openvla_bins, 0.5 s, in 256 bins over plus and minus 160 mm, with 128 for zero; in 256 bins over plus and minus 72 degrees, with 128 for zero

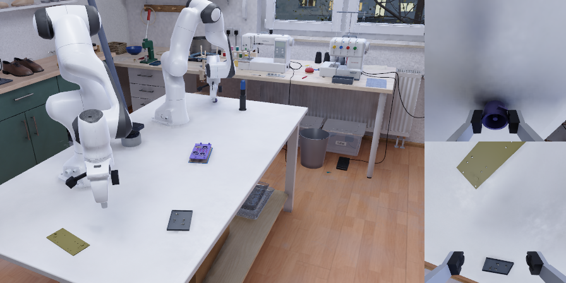R -349 177 1262, 3 91 42, -22 -41 89, 78. L 12 -282 2541, 2 91 41, 7 -42 91, 31. Camera 1587, -2 -91 -42

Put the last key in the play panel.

68 186 119 130 184 154 248 128 128 128 128 128 128 65
